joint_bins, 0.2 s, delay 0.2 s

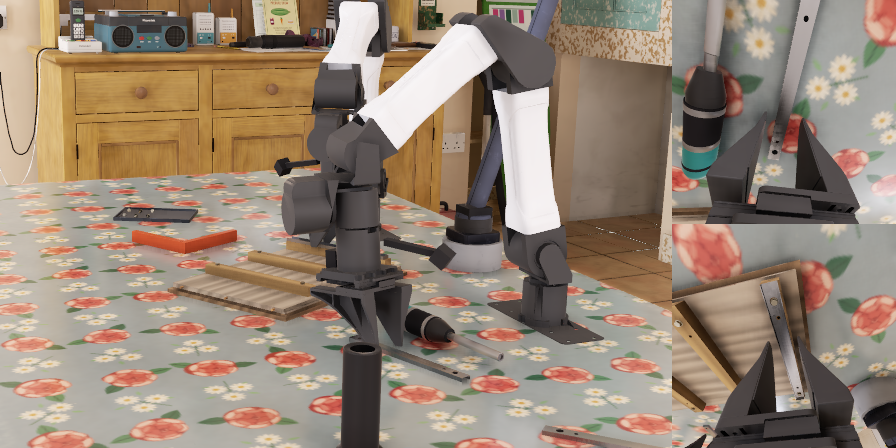R joints 55 5 117 57 86 -65, 237 -93 43, -5 6 -100, -87 -50 1, 32. L joints 3 10 120 52 96 -67, 329 343 16, -3 11 -99, 94 33 1, 40. Camera 938 1542 473, -40 -89 -22, -92 40 2

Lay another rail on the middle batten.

128 128 128 128 128 128 108 129 128 129 127 129 128 136
